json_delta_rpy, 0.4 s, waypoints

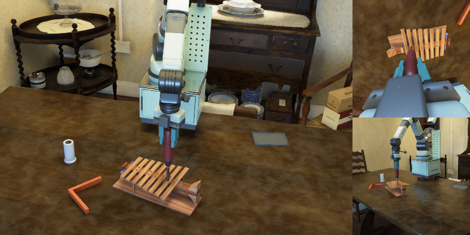R 463 84 230, 4 0 -100, -24 -97 -1, 32. Camera 1684 339 1072, -84 -16 -51, -21 98 4

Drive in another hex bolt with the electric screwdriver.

{"arm": {"position": {"x": -1.0, "y": -0.8, "z": -3.1}, "rotation": {"roll": -0.3, "pitch": 0.6, "yaw": 0.0}, "grip": 0.00}}
